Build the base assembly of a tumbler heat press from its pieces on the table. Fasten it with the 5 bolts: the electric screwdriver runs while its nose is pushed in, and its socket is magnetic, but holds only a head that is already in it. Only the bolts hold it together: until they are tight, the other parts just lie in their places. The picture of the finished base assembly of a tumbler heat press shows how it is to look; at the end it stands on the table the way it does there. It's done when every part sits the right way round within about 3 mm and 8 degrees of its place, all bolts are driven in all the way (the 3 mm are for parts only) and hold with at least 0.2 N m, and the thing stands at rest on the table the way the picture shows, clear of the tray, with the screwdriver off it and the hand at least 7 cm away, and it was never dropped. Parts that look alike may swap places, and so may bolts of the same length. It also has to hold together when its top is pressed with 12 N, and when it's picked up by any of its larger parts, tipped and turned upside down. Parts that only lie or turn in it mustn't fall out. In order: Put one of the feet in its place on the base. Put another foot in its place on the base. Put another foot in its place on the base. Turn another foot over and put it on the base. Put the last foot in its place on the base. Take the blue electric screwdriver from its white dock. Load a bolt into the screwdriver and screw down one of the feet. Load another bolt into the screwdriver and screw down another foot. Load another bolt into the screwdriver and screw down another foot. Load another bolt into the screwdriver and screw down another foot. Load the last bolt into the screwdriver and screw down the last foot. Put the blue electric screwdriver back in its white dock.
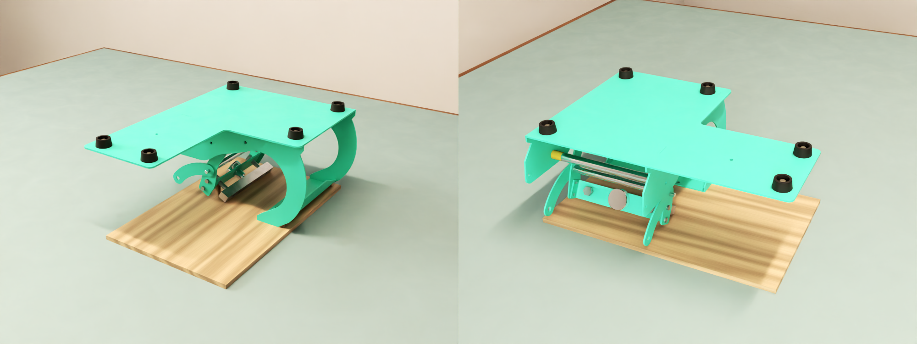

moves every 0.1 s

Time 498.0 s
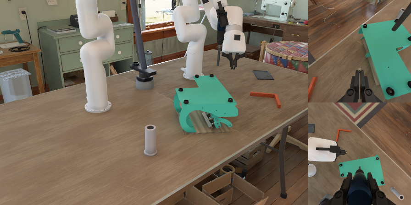C526 R567553539535594497491500400034e442516556 L589606561489574434401500517002e548518680

L486497484492517502500
L486498484492517503500
L487499483491516504500
L488500483491516504500
L487502484492517504500
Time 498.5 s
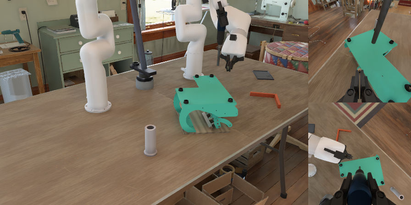C526 R567553539535594497491500400034e442516556 L581605551464562430411500546002e557516670

L487501485492516505500
L486501486493516506500
L485502487493516506500
L486504489494515506500
L488505491495513506500
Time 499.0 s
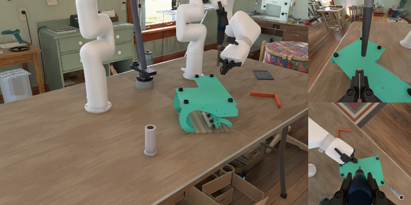C526 R567553539535594497491500400034e442516556 L574606544440549437428500569002e564516655

L490505492496510505500
L493504494497506503500
L495502497
L497500499
hold
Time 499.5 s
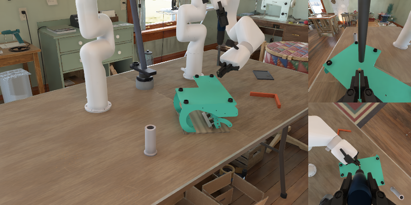C526 R567553539535594497491500400034e442516556 L570608541431543442435500576002e566517648

hold
L500500500
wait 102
L500499500
L499497500
L498493500
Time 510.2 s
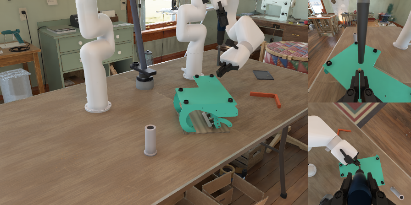C526 R567553539535594497491500400034e442516556 L570607541431543442435500576002e566517648

L498491501
L498490501
L498489501
L498491500
L499495500500501500500
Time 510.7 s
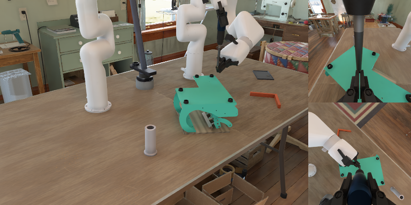C526 R567553539535594497491500400034e442516556 L569602541431543442436500576002e565516652

L499497500
hold
R500500500500502500500 L500498500
R500500500500506500500
R500500500500511500500
